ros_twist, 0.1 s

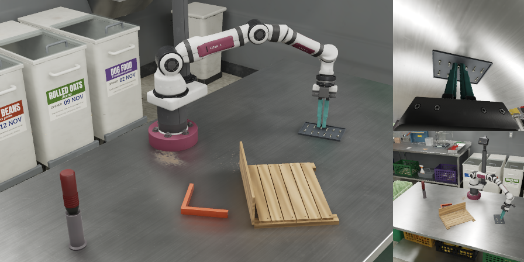R 348 393 20, 12 -25 -96, 90 44 0, 6. Camera 1293 -1259 952, -61 65 -45, 74 67 -3

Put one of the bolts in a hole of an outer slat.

twist: {linear: {x: 0.033, y: -0.073, z: 0.047}, angular: {x: -0.16, y: 0.05, z: 0.35}}
gripper: {position: 0.000}
